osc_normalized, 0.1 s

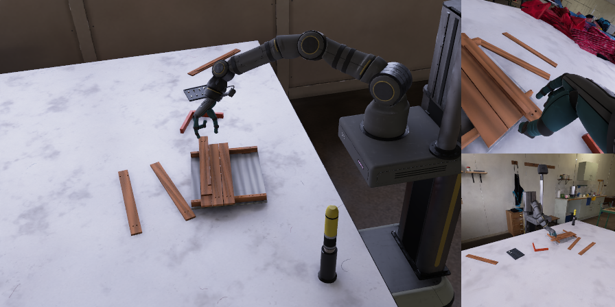R 610 -177 836, -9 35 -93, 98 21 -1, 33, tips 13 8 104, 13 71 106, 6 36 62. Base. Camera 707 1262 1802, -10 -80 -59, -98 16 -6

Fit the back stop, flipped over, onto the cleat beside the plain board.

[0.012, -0.063, 0.017, 0.021, -0.007, -0.094, 0.17, 0.000, 0.000, 0.000, 0.000, 0.000, 0.000, 0.000, 0.000, 0.000, 0.000, 0.000, 0.000]
